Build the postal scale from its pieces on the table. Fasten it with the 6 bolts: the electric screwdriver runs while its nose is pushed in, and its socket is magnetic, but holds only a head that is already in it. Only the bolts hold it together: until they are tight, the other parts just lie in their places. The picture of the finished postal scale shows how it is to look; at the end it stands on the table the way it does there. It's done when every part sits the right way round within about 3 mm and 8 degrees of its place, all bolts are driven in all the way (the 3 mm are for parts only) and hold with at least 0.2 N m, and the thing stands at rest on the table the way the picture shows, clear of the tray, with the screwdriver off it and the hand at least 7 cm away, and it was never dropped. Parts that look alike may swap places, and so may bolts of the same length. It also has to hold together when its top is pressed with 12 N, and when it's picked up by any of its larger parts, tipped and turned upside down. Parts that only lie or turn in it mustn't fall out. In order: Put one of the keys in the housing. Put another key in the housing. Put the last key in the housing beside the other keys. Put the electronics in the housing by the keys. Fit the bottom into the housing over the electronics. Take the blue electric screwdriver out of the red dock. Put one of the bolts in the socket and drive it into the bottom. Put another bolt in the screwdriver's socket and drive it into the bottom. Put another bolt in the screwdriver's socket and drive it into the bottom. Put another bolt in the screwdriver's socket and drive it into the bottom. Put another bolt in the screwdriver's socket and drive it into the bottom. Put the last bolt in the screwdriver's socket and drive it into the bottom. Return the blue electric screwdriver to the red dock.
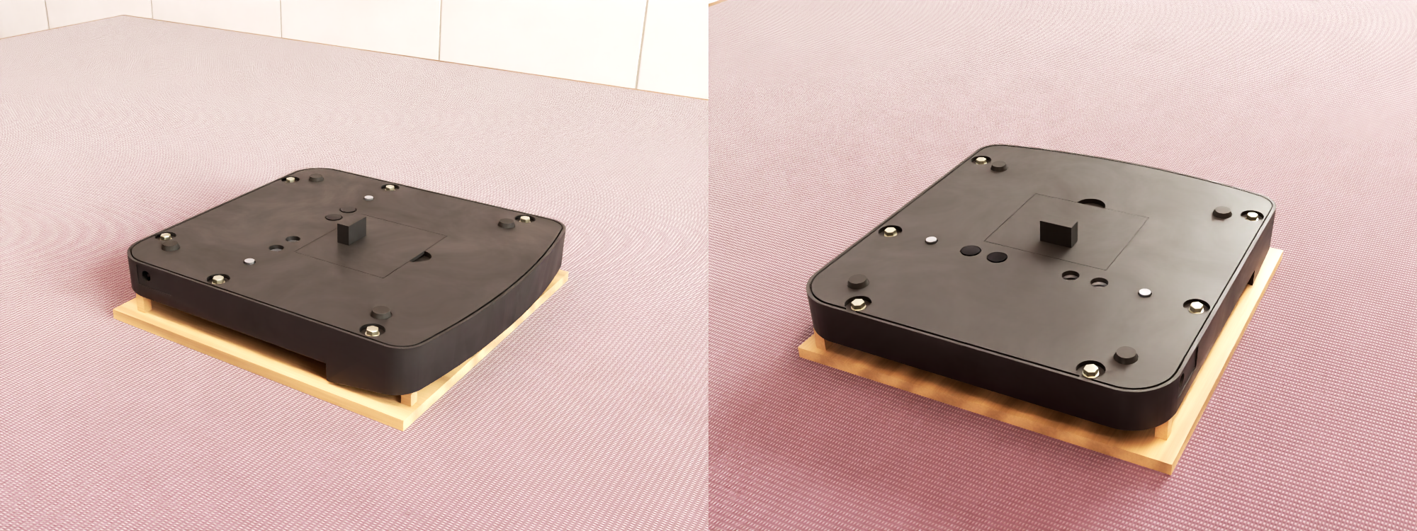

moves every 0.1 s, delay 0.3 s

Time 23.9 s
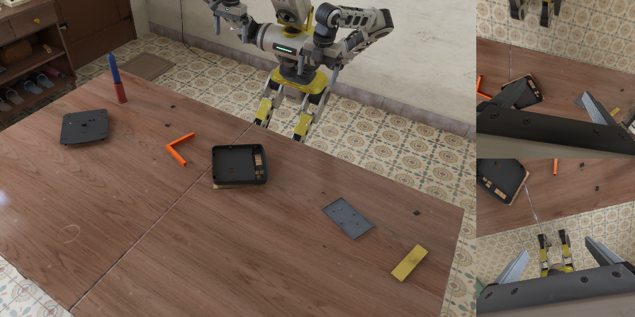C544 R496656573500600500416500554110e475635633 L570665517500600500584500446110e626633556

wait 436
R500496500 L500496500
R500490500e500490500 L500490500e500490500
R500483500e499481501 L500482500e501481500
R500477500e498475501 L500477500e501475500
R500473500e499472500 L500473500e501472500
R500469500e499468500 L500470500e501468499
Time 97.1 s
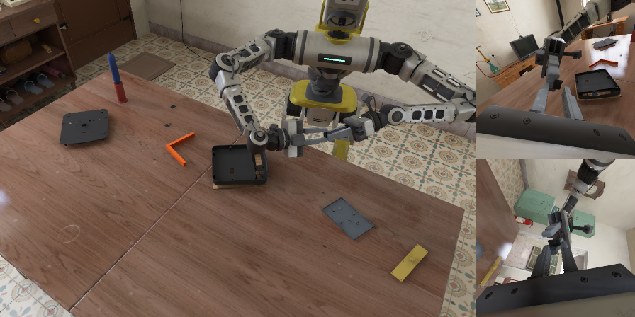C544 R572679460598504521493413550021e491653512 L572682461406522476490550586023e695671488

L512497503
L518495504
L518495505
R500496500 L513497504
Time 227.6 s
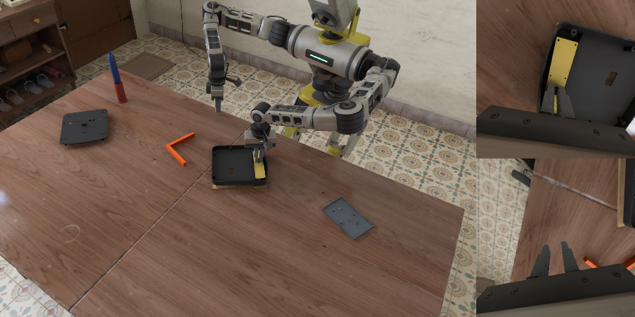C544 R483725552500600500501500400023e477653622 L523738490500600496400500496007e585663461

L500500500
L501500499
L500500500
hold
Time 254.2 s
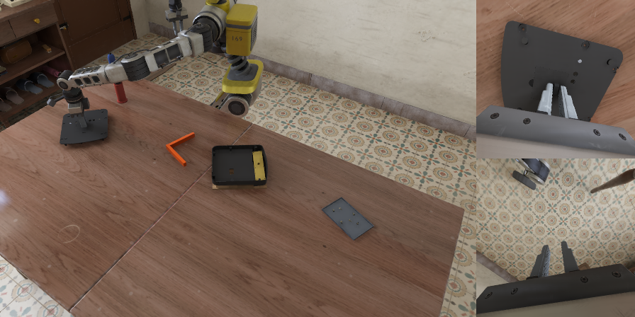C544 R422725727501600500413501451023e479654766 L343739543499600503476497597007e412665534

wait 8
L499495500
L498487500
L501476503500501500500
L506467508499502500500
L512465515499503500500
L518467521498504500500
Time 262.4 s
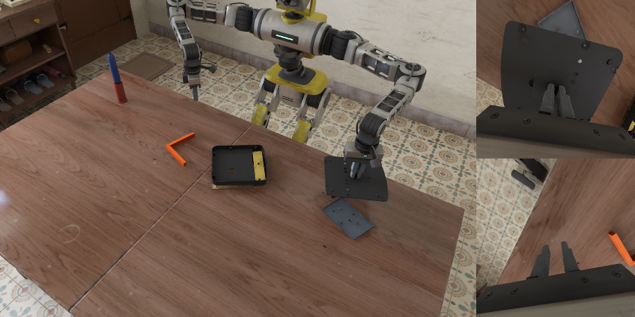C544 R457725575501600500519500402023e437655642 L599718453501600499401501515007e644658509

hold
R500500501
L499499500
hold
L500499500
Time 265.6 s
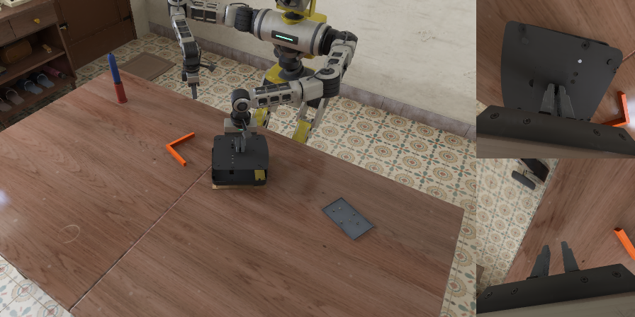C544 R456725576500600500518500402023e438656644 L501724490500600500400500497007e571661505

hold
hold
hold
hold
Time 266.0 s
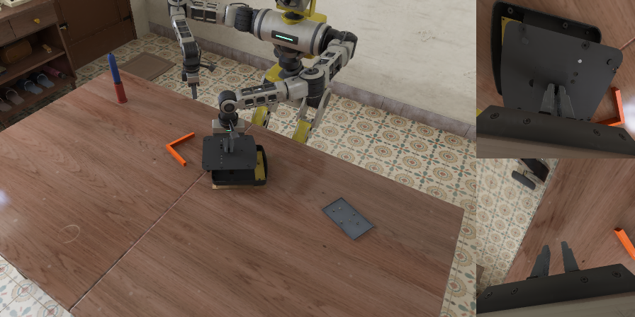C544 R456725576500600500518500402023e438656644 L495728493501600500400501496007e565663509

L500499500500499500500
hold
L500499500
hold
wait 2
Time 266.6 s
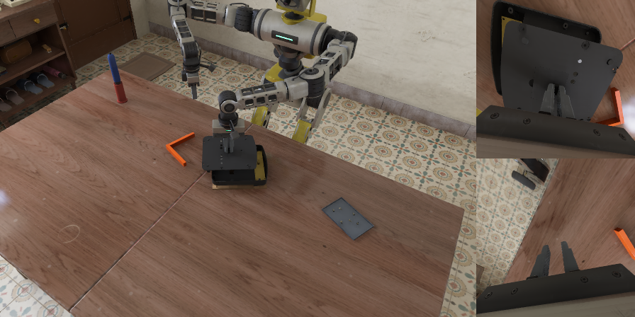C544 R456725576500600500518500402023e438656644 L495728493501600500400501496007e565663509

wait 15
L501499499
L506500497
L513501493
L519501488
L521502486
L515506490
L508510497500500499500
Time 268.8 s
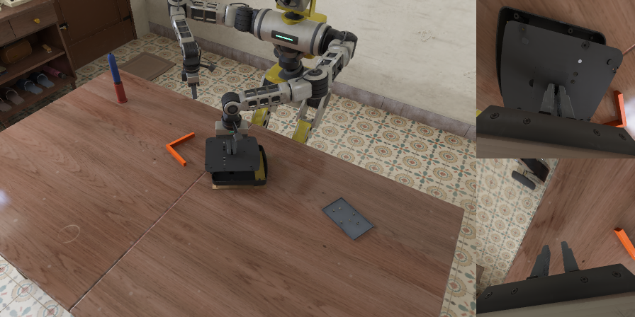C544 R456725576501600500518500402023e438656644 L500728490501600500400501496007e570663506

L503511501500501498500
L501509501501501498500
L500506500
L500503499501499499500
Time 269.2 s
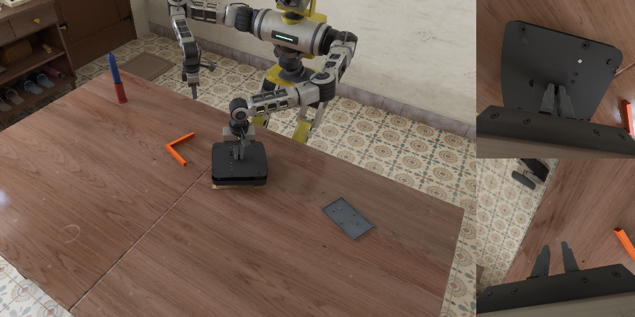C544 R456725576501600500518500402023e438656644 L505732487502600500400502496007e573665504

L499500499
L499501499
hold
L500502500
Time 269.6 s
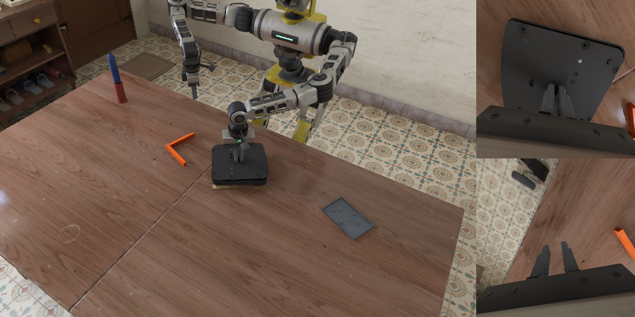C544 R456725576500600500518500402023e438656644 L505734487503600501400503496007e571666505

L499502500
L499502499
hold
L500502499
L500502498499500500500
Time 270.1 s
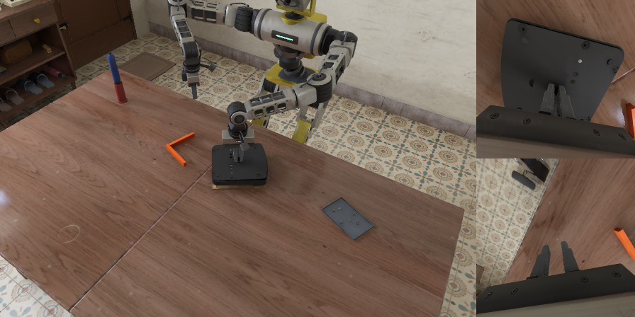C544 R456725576500600500518500402023e438656644 L504734487503600501400503496007e571666505

L500501497
L501502497
L502502499499500500500
L501502499498501500500
L501502500
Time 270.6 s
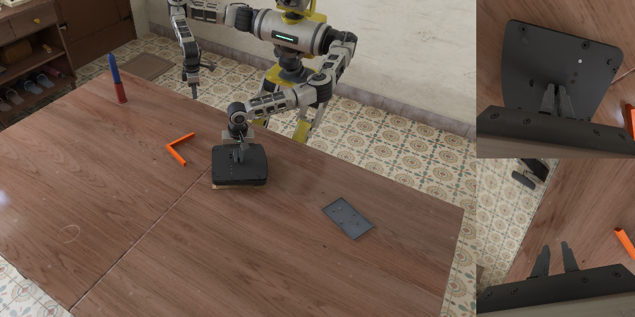C544 R456725576500600500518500402023e438656644 L504734486503600500400503496007e571666505

L500502501500499499500
L499502501501499500500
hold
L498502500501500501500
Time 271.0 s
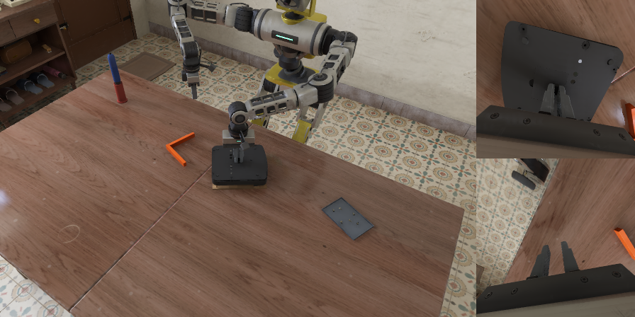C544 R456725576500600500518500402023e438656644 L505734486502600498400502497007e572666505

hold
L499502501500499500500
L499502500500500500500
hold
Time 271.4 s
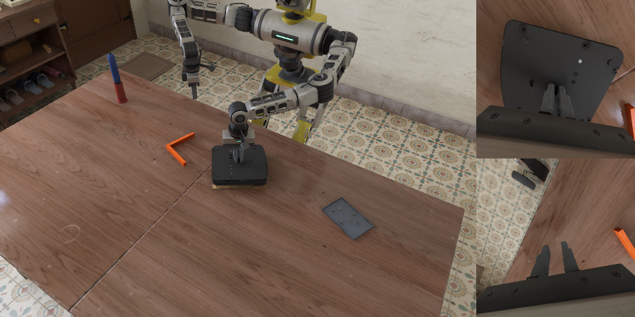C544 R456725576500600500518500402023e438656644 L504734487501600499400501496007e572666505

L500502500
L500502501500500501500
L500503501
L500503500500500500500
hold
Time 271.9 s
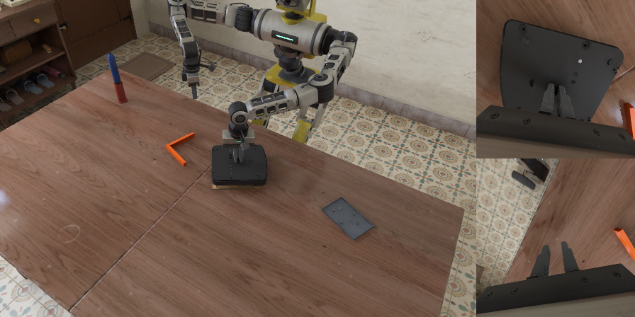C544 R456725576500600500518500402023e438656644 L504734487500600499400500496007e573666504

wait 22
L501501500
L501500499500499499500
L501499499500500499500
L501498500
L500497500
hold
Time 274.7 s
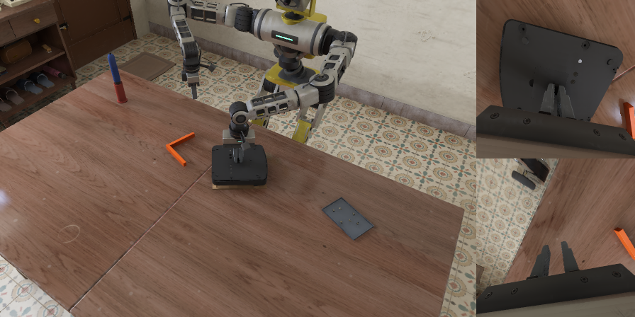C544 R456725576500600500518500402023e438656644 L504734486500600499400500496007e573666504

L500497501501500499500
L500497501
L500498501
L500500501501500499500
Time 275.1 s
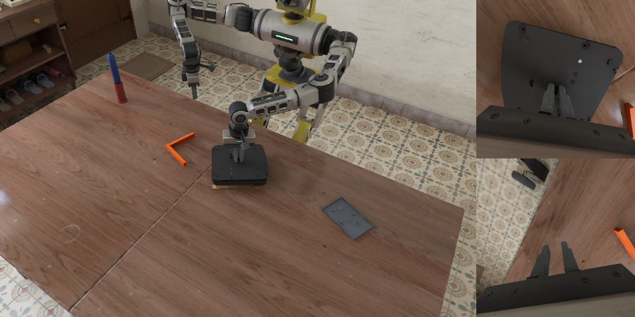C544 R456725576500600500518500402023e438656644 L505734487502600500400502496007e572666504

L501501500
L500501501501500499500
L500501500
hold
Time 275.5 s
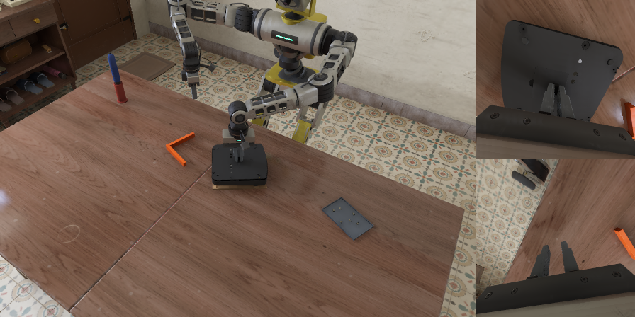C544 R456725576500600500518500402023e438656644 L505734487503600501400503496007e572666505

L500501500
L499501500
L499502500
hold
L499502499
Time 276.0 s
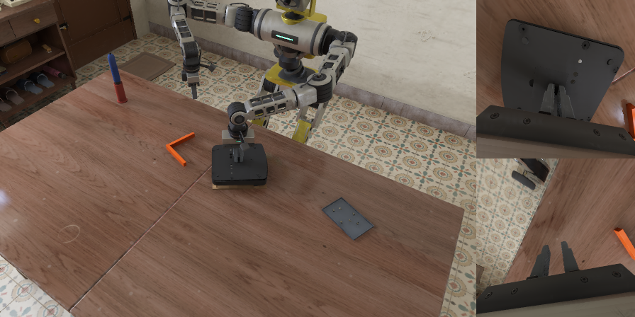C544 R456725576500600500518500402023e438656644 L505734487503600501400503496007e571666505

L499502498500500499500
L499501497499500499500
L500500498
L500501497498500500500
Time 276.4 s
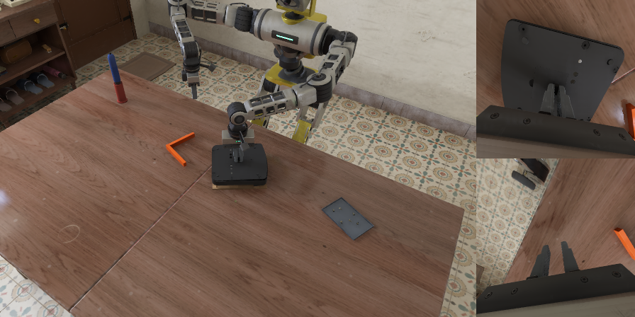C544 R456725576500600500518500402023e438656644 L505734487504600501400504496007e571666505

L500501497498500501500
L500500499
L500500499499500500500
L499500500499500501500
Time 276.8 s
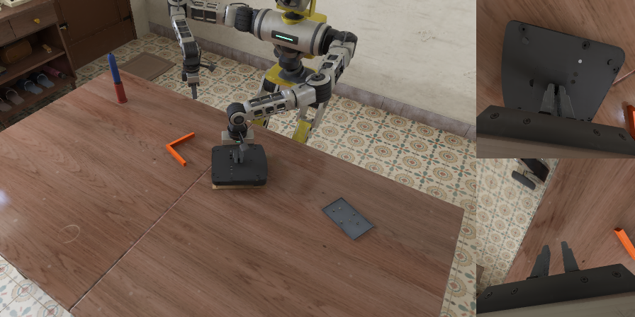C544 R456725576501600500518500402023e438656644 L505735486504600500400504496007e571666505

L498500501
L497500500
L497500500500501501500
L498500500500500501500
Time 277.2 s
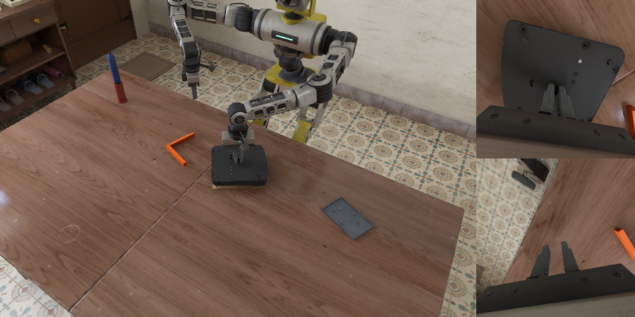C544 R456725576500600500518500402023e438656644 L505735486503600499400503496007e571666505

L498500501
L499499501500500501500
L499499500
L499499500
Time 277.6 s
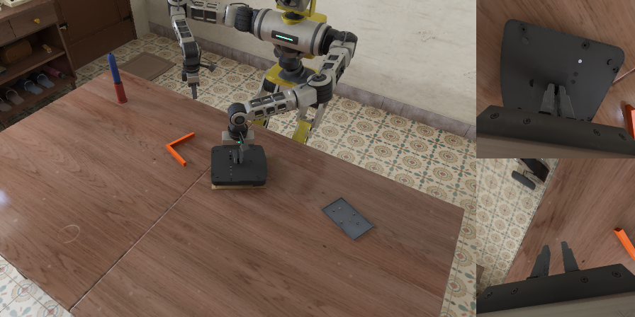C544 R456725576500600500518500402023e438656644 L504735486502600499400502496007e571667505

L499500501
hold
L500500500
hold
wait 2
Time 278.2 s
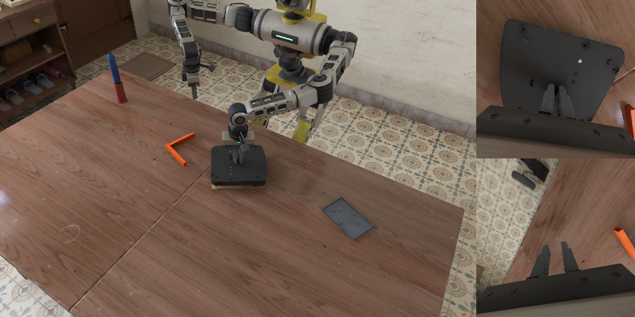C544 R456725576500600500518500402023e438656644 L504735486501600499400501496007e572667505

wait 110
R499499500500499500505 L500501500500500500515
R493495501500493501500 L500501500500500500513
R485489502499485503500 L500499500
R475483502499476505500 L500493501
R467478501500468507503 L500487501
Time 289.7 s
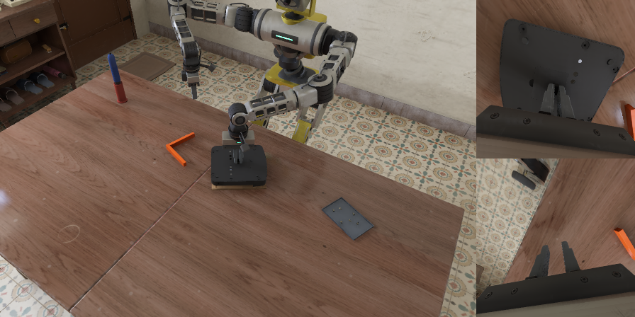C544 R456725576500600500520500402028e438656645 L504735486501600499400501496022e572667505

R462474501500464508500 L501486500
R461472501501463509503e503495511 L502487500
R461471501503463509500 L508491500500498500500
R460472500504462510503 L515493498500496500500
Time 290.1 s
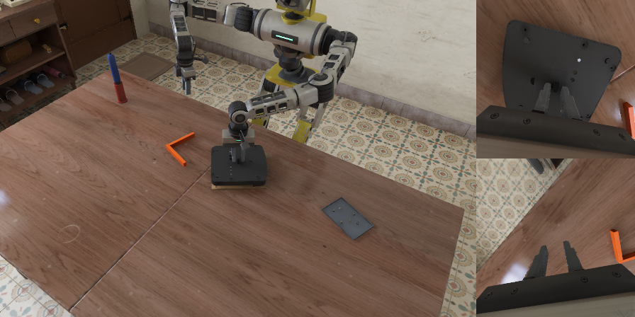C544 R444716577492600498556503417031e439655650 L504732486501600499400501496020e573664504

R460474500505462510500 L525492494500494500500
R460473500506463510503 L534488492500492500500
R461473500507463511500 L539487491500491500500
R462473500508463511503 L541488491500490500500
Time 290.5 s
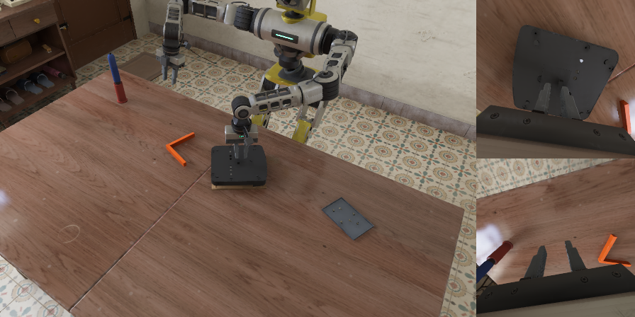C544 R426704577481598494591516460037e440653653 L509728486501600499400501492020e580661501

R462474502509464510500 L541490491501490500500
R463476505511465509503e501492498 L542492492501490500500
R462480508512464508500 L544494492501490500500
R462483511512464506500 L545497492500490500500
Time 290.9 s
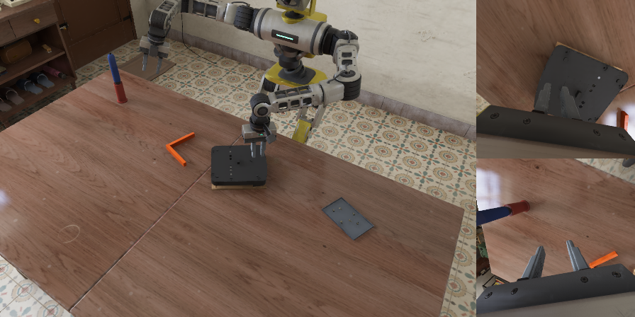C544 R407691578469595490592533522043e440652652 L528722481500600499403500476020e598658497

R462486514513464503500 L543499492500490500500e539496504
R463489516514464501500 L542502493501490499500
R464493519515465500500 L542505493501490499500
R465497522515466498500 L541508492500490500500
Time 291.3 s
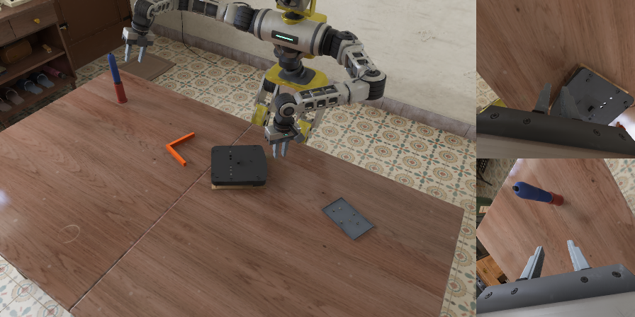C544 R393684581466593490568532566046e440649651 L545720478500600499407499463020e617657498

R466499523514466496500 L539508492500491500500
R469500522513469495500 L535508493500492500500
R476501517510477496500 L525505494500494500500
R484501510506485498500 L516503495500496500500
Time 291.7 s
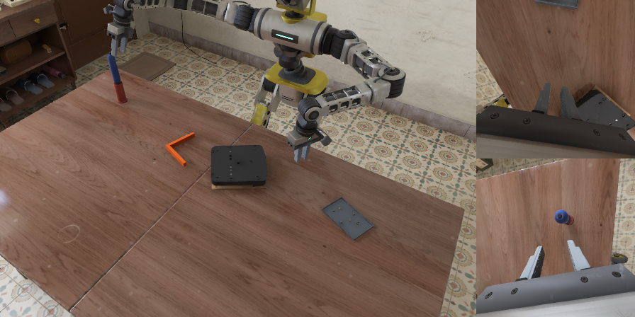C544 R377681590473596494525513596046e439646644 L564722475500600499414500449020e632658502

R492501505503492499500 L508501498
hold
hold
hold
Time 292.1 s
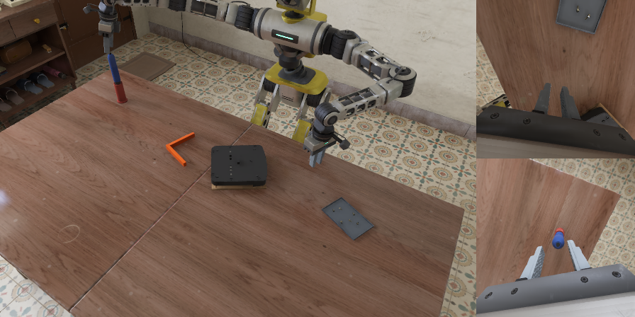C544 R367681597479598498495501600046e438644635 L573725473500600500418500443020e638659505

hold
hold
hold
hold
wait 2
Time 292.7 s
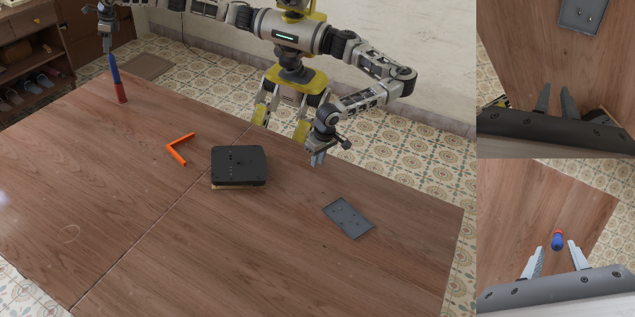C544 R367681597479598498494500600046e438644635 L574724473500600500418500443020e638659505

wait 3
R500504500
R500511499
R500519500
R499527501
R499531501
R499531501
R500527501
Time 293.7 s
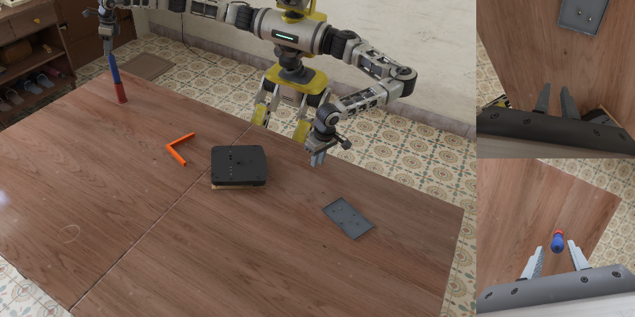C544 R367689597479598499494500600046e438647637 L574724473500600500418500443020e638659505

R501521501
R501515499
R500511499
R499508500
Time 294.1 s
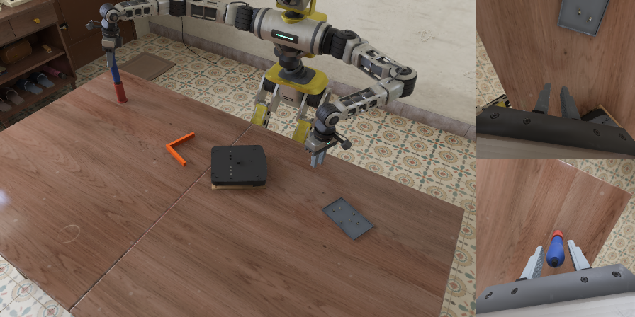C544 R367700597479598499494500600046e437652640 L574724473500600500418500443020e638659505

hold
R500500500
R500499500500500501460
R500500500500500501460
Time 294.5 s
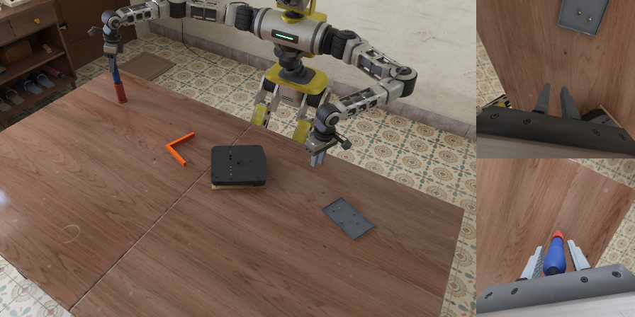C544 R367704597479598499494500600046e437653640 L574724473500600500418500443020e638659505

R500500500500500500469
hold
hold
hold
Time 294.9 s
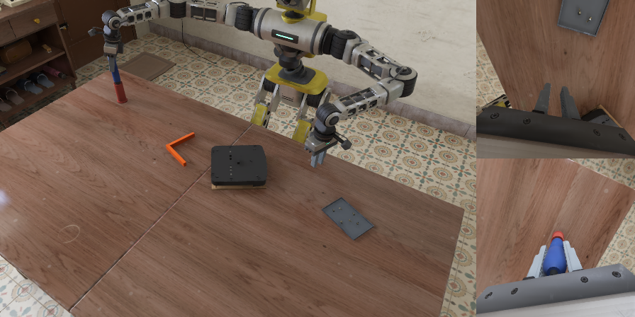C544 R367704597479598498494500600030e437653640 L574724473500600500418500443020e638659505

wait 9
R500499501
R500492500
R501482500
R501469500
R499460500
R499455499
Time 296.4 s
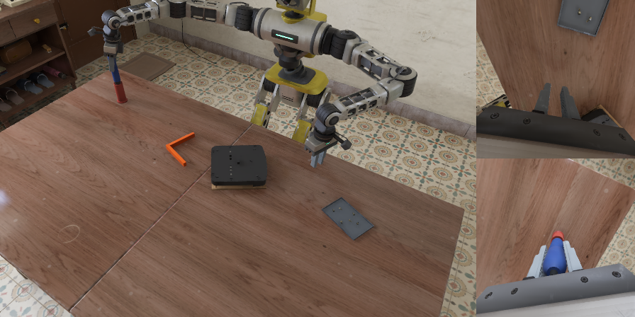C544 R367702597479598499494500600030e437652640 L573725473500600500418500443020e638659505

R500455498
R501465498
R502477499
R501489500
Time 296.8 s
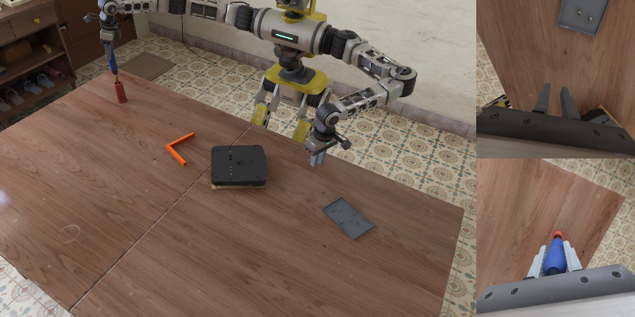C544 R367685597479598498494500600030e438645635 L574724473500600500418500443020e638659505

R500496500
hold
hold
hold
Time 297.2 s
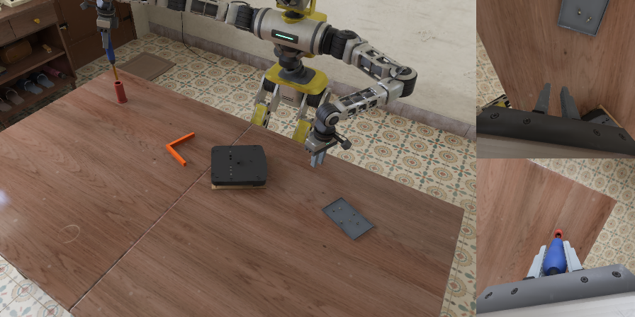C544 R367677597479598499494500600030e438643633 L574724473500600500418500443020e638659505

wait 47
R501498500
R500495500499500503500
R499492500498501506500e502497515 L501500499
R498488500498501510500 L501499499
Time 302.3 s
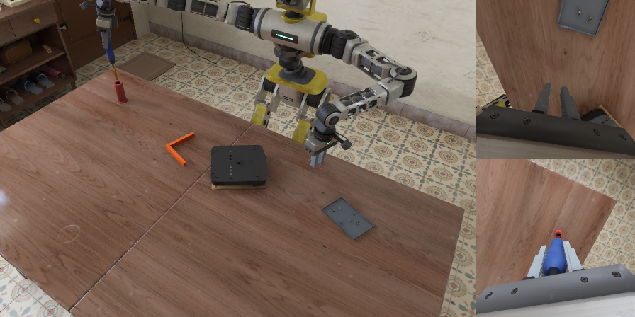C544 R367677597479598499494500600030e438643633 L574725473500600500418500443020e638659505

R497485499497501512500
R498487499497500510500
R499490500498500506500
R500494500499500503500
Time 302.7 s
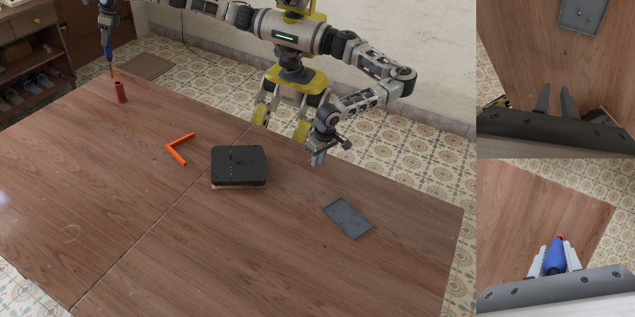C544 R366672596464593495495503600030e439643641 L574724473500600500418500443020e638659505

hold
R500499500
hold
hold
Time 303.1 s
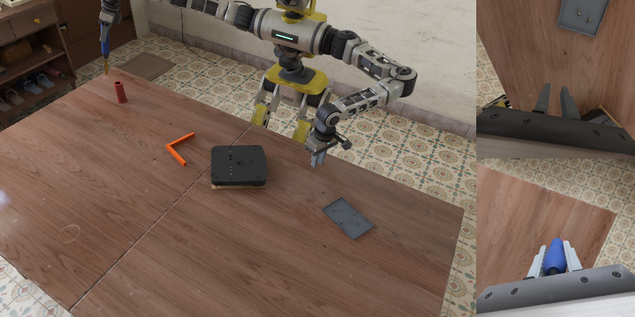C544 R366670596460592494495504600030e440643644 L574724473500600500418500443020e638659505

R500499500500500501500 B501500501
R501499497 L503500500501499500500 B510500507
R501499489500498500500 L508500500501498500500 B525500517
R501500476500497500500 L514501500500497499500 B541501526
R502500471501496500500 L516502500500497499500 B551502532
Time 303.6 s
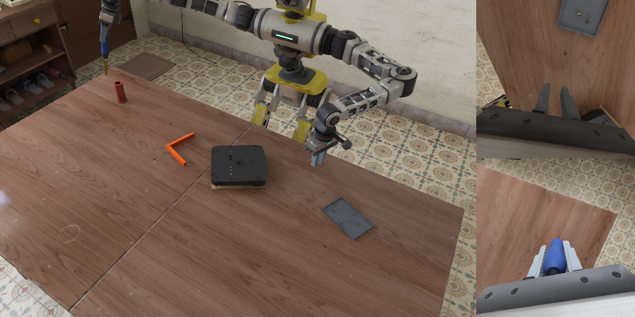C544 R365670594459591493494505600030e438643642 L575724472500600500419500442020e638659504

R504499477 L515501501500497500500 B553502535
R503499487500498500500 L509500502 B548501532
R500498500 L501499502 B537501525
R497498513499502501500 L493499499500501500500 B522500515
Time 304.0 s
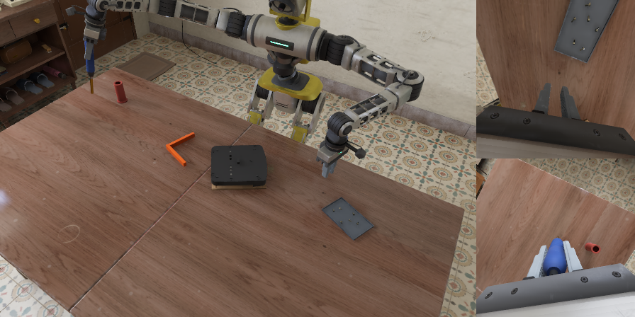C544 R359670548461591489480504598030e427641606 L584724456501600500427500431020e642659497

R496497524499504501500 L487499497500503500500
R496497528499504500500 L484499497500504500500
R496499522 L486499498500503500500
R498499510500501500500 L492500498
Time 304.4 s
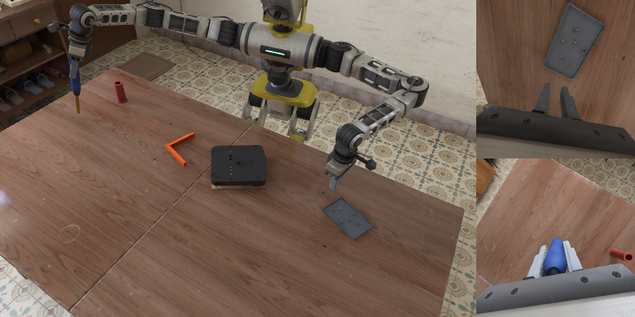C544 R356670531461591487477504597030e421642592 L583725447501600500430501429020e640659490

R499499504501501500500 L496501499500501500500
hold
R501499500
L501500500
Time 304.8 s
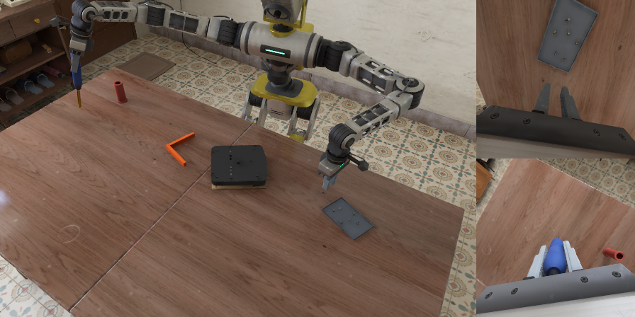C544 R355670539461591488480504598030e421644597 L579724447501600500428501431020e637659488

Le500496500
hold
hold
hold
